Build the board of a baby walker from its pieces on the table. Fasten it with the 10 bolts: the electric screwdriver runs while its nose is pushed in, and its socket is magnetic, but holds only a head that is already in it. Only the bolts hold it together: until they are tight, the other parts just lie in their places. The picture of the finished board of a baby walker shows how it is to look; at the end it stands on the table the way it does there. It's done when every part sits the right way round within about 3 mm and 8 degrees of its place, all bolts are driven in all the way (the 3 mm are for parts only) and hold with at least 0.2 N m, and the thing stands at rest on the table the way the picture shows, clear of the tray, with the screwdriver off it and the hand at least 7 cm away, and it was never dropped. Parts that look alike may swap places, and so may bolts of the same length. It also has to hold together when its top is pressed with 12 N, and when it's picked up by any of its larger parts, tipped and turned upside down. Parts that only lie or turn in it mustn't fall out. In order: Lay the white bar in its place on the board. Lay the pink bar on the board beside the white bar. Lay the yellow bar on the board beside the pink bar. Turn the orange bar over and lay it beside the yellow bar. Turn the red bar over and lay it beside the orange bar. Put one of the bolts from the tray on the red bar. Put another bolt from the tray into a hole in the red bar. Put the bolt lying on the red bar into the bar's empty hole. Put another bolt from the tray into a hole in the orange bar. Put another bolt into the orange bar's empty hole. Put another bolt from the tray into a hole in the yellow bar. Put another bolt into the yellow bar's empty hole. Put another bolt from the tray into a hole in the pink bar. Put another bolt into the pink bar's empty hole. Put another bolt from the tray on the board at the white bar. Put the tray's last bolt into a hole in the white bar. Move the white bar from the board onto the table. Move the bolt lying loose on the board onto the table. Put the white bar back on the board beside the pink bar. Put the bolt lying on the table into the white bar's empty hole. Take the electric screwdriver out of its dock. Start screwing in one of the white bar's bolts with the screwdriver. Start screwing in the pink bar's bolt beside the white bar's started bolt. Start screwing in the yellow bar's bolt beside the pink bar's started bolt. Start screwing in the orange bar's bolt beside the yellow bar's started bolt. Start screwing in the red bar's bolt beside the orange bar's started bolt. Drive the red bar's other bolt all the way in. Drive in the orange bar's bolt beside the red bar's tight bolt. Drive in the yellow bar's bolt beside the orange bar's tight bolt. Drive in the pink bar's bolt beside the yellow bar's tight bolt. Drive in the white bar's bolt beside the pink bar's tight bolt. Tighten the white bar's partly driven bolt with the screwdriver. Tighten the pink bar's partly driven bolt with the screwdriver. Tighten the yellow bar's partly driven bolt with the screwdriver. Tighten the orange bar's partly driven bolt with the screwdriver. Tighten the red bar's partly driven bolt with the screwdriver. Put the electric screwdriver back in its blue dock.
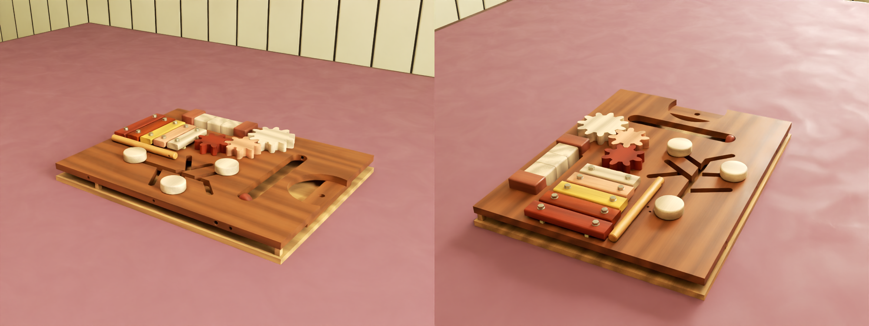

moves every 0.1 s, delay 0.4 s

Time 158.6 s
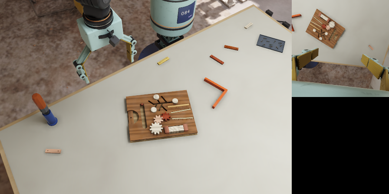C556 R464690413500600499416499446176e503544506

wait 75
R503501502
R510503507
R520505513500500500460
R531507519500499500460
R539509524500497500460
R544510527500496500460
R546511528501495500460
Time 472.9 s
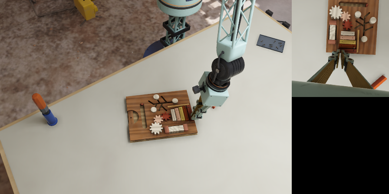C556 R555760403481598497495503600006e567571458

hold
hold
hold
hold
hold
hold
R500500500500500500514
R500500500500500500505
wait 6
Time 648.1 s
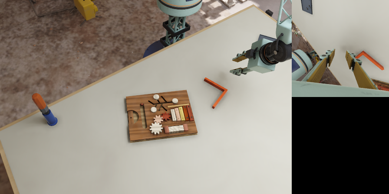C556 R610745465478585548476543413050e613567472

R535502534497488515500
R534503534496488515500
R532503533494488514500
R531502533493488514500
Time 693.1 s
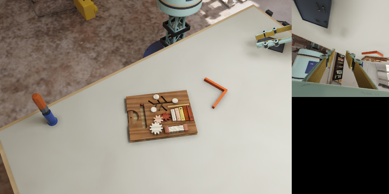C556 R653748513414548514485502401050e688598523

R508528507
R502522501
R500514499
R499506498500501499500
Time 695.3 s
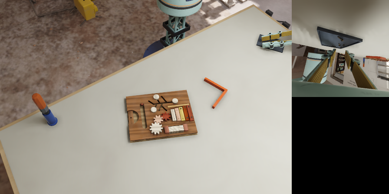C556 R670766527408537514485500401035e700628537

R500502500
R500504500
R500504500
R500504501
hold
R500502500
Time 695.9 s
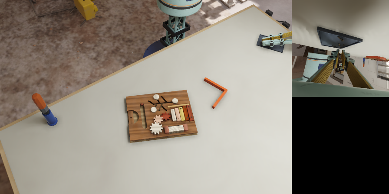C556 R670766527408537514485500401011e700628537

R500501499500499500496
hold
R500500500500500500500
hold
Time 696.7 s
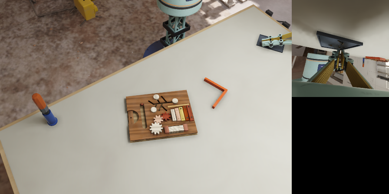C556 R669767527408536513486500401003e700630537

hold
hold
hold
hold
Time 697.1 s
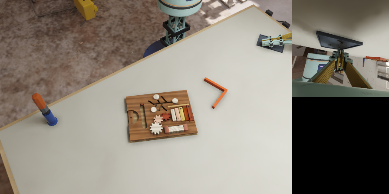C556 R669768527408536514485500401002e700630537

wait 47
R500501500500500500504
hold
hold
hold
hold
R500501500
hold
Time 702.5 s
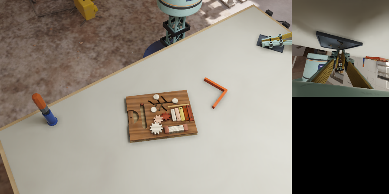C556 R669768527408536514485500401010e700630537

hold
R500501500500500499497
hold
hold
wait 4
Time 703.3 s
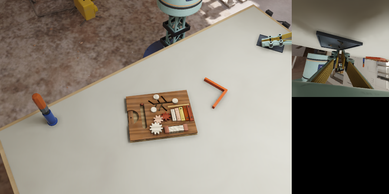C556 R669768527408537514485500401004e700630537

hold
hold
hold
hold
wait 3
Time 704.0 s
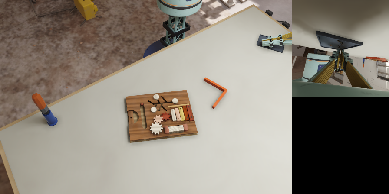C556 R669768527408537514485500401003e700630537

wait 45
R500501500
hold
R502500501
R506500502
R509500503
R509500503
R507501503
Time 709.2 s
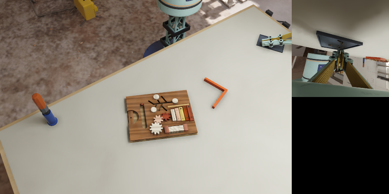C556 R669768527408537514485500401002e700630537

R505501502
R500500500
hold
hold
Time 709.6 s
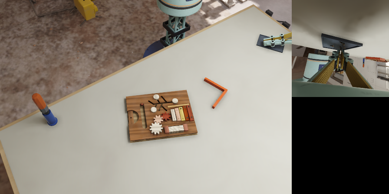C556 R672768528408537514485500401004e701631538

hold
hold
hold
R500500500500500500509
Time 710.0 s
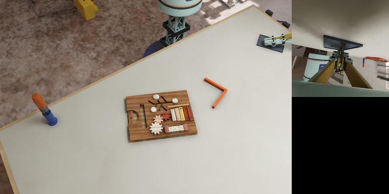C556 R673768528408537514485500401004e701631539

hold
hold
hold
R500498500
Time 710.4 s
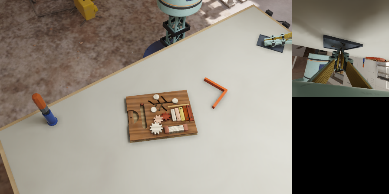C556 R673768528408537514485500401004e701631539

R500496499
R500496500500500500537
R500497500
hold
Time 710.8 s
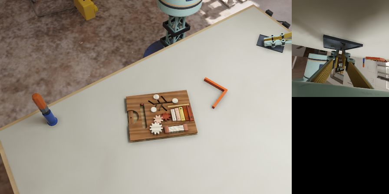C556 R673768528408537514485500401013e701631539

hold
hold
hold
hold
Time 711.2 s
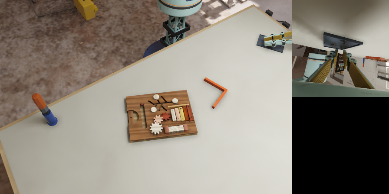C556 R673766528408537514485500401030e701630539

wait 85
R500500500500500500460
hold
hold
hold
hold
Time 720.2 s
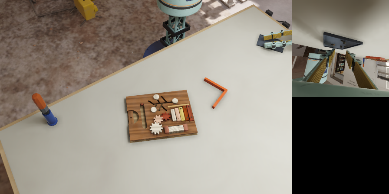C556 R673766528408537514485500401050e701630539

hold
R501501500
R501503500
R501505500
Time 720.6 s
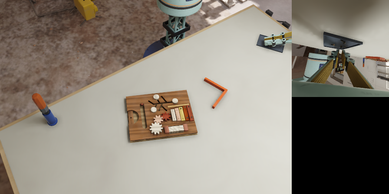C556 R673766528408537514485500401010e701630539

R501505500500501500500
R501504501
R501504500
hold
R500502500
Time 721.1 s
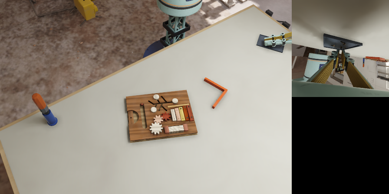C556 R673767528408537514485500401010e701631539

R500501501500500500490
hold
hold
hold
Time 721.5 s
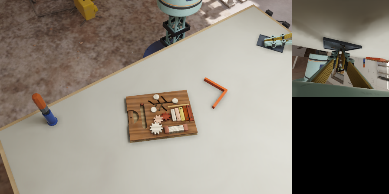C556 R674769528408537515484500401010e701633538

hold
hold
hold
hold
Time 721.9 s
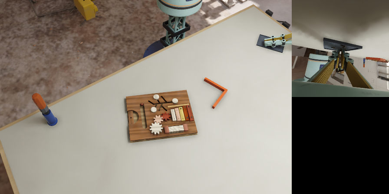C556 R674769529408537515484500401005e701633538

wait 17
R500498499
R499489499
R495479495
R487470487500500498500
R478469478499501496500
R469474470499501494500
R463480465499501492500
R461487463498501490500
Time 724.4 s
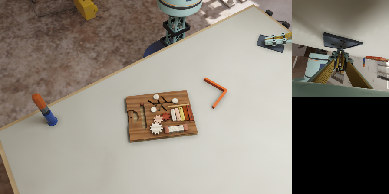C556 R673765528408537514485500401005e701628538

R460490463497501488500
R462493463497501486500
R462494463497501486500
R461496463496501486500
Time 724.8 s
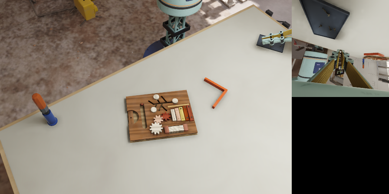C556 R661754517412545515484500401005e693609527

R459497462496500486500
R459497462497500486500
R459497461497501486500
R459497460497501486500
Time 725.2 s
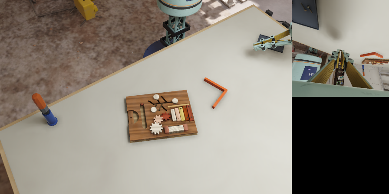C556 R645751502421560515481500402005e678590513

R459497460496501486500
R459497462496501486500
R459498463497501486500
R459499463497501487500
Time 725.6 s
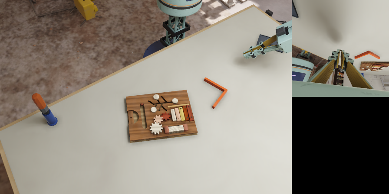C556 R629750486435574514479500402005e659574499

R459499462497502487500
R458498462496502487500
R458498462497502486500
R459499463497501486500
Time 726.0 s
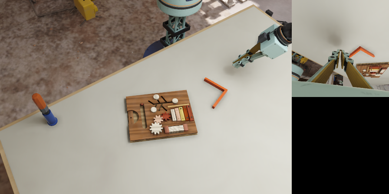C556 R614749472449585512477500403005e635562486

R460499463497501487500
R460499464496502487500
R461499465497502487500
R463499468497501488500
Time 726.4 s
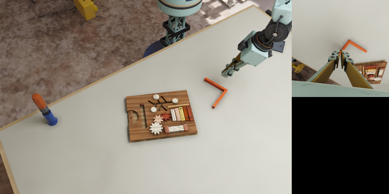C556 R595748455468594510474502403005e608555476

R465499470497501489500
R468499473497502490500
R469499472498502490500
R468500470498501489500
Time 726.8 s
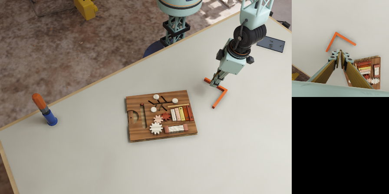C556 R578748440486599507473503404005e582553470

R465502467498501488500
R462504465497502488500
R462506464497502489500
R463507466498501492500
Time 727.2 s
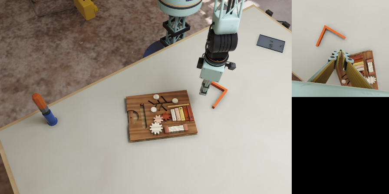C556 R564747428500600505471505404005e561553467

R468511470498501494500
R476516478
R485519486
R494518493
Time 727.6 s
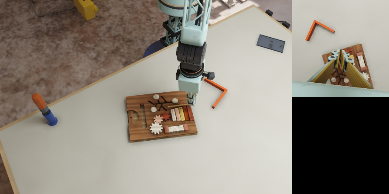C556 R549748414515599503470508405005e540560463

R500513498
R501507501
R501502501
hold
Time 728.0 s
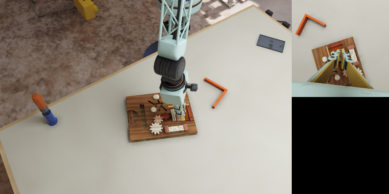C556 R538754404521598503471509405005e529570460

hold
hold
hold
hold
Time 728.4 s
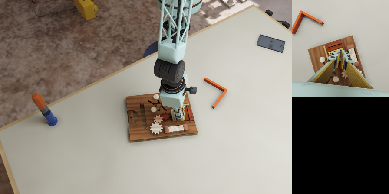C556 R537758404520598501470507405005e529572459

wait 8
R500501500499500500500
hold
R500501500
R500501500
R500502500
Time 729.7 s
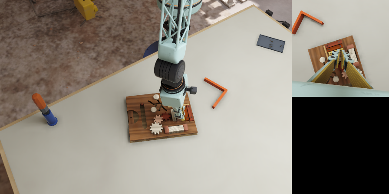C556 R538757404520598501470508405005e529572459

R500502500
R500502500
R500502500
R500502500
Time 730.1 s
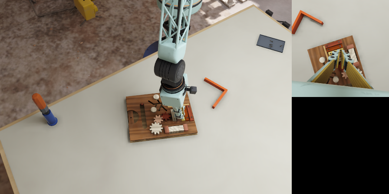C556 R538758404520598500470507405005e529572459

R500502500
hold
R500502500
hold
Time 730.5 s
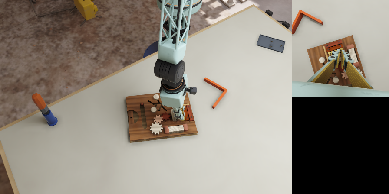C556 R538759404520598501470507405005e529573459

R500502500
hold
R500501500
R500501500
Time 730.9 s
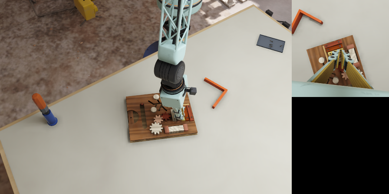C556 R538759404520598501470507405005e529574459

R500502500
hold
hold
R500501500
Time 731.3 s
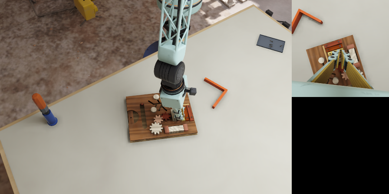C556 R538760404520598501470507405005e529574458

hold
hold
hold
hold
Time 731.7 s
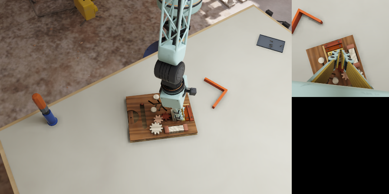C556 R537760404520598500470507405005e529574458

hold
hold
hold
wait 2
R500499500500500499500
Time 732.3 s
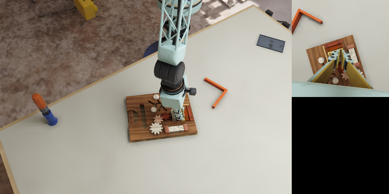C556 R537760404520598500470507405005e529574458

R500498500
R500498501
R500499501500500499500
R500500500
